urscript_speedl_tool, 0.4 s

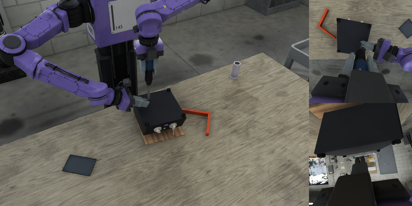R -33 767 825, 82 49 29, -33 0 94, 2. L -16 602 821, 0 100 0, -95 0 -31, 34. Base. Camera 919, 1 68 73, 100 -1 0

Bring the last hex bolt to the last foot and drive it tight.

speedl(in_tool([0.000, 0.000, 0.000, 0.00, 0.00, 0.00]), a=5) # right
rq_move(247) # right
speedl(in_tool([-0.019, -0.004, 0.026, 0.00, 0.00, 0.53]), a=5) # left
rq_move(255) # left
set_base([0.000, 0.000, 0.000])
